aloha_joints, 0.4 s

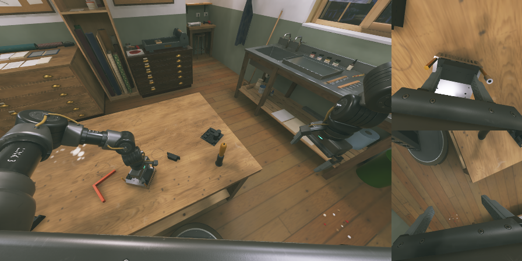R joints 128 60 -127 128 -77 13 -130, 400 -400 371, 0 0 -100, 97 23 0, 110. L joints 78 38 -125 102 -49 -18 -128, 427 298 68, 1 0 -100, -99 16 -1, 63. Torso joints 862. Base. Camera 129 3 795, 66 2 -75, 3 -100 0
[1.359, 0.661, -2.185, 1.783, -0.860, -0.313, -2.239, 0.58, 2.235, 1.051, -2.217, 2.233, -1.339, 0.220, -2.270, 1.00, 0.862, 0.000, 0.000, 0.000]

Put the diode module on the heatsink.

[1.354, 0.660, -2.185, 1.775, -0.855, -0.310, -2.247, 0.71, 2.235, 1.051, -2.217, 2.233, -1.339, 0.220, -2.269, 1.00, 0.862, 0.000, 0.000, 0.000]
